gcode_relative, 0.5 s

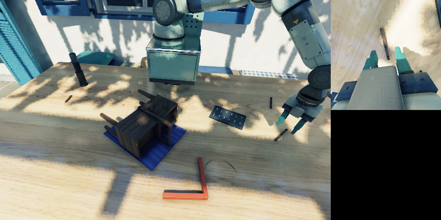R 337 483 56, 0 0 -100, -73 -68 0, 44. Camera 816 61 502, -74 -9 -66, -14 99 1

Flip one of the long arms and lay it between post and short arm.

G91 G1 X-0.5 Y3.1 Z-4.8 A-0.1 B0.0 C0.5 S43.6
